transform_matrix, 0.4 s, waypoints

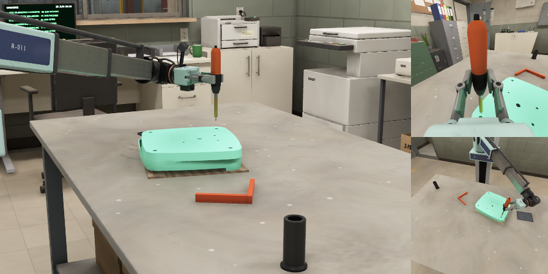R 825 387 221, 47 -88 -1, -88 -47 0, 30. Base. Camera 43 -1250 473, 40 88 -23, 91 -42 -1
matrix: 0.001 -0.883 0.470 0.825 -0.011 -0.470 -0.883 0.387 1.000 -0.004 -0.011 0.221; gripper: 0.030
base: 0.000 0.000 0.000

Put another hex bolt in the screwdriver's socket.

matrix: -0.003 -0.880 0.476 0.827 0.002 -0.476 -0.880 0.388 1.000 -0.001 0.004 0.212; gripper: 0.000
